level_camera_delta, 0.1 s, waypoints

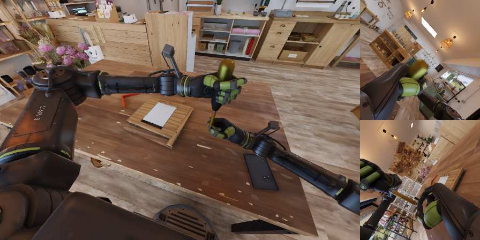R 103 352 285, -94 -19 -29, -30 0 95, 0, tips 18 40 106, 20 53 108, 7 45 63, -10 43 56, -22 42 51. L 137 163 229, 44 -8 -89, -88 17 -45, 0, tips 36 -65 102, 20 -35 72, 6 -34 72, -9 -29 69, -21 -28 67. Base. Head 17 47. Camera 535, 0 73 68, 100 0 0

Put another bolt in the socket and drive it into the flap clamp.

R501498500500500500501t500504498i500497498m500500501r500500500l501500500 L499499500501500500501t498495498i502492482m500489484r498486483l498489481 B500499500 E496500
